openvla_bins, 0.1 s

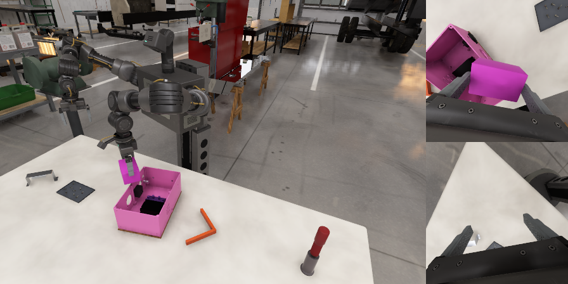R -735 -114 1296, -4 85 52, 90 -20 39, 110. L -359 98 1010, -5 85 53, -46 -49 74, 106. Base. Camera 838, 4 -85 -53

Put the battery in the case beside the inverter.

128 128 128 128 128 128 255 137 134 116 129 110 117 218 128 128 128
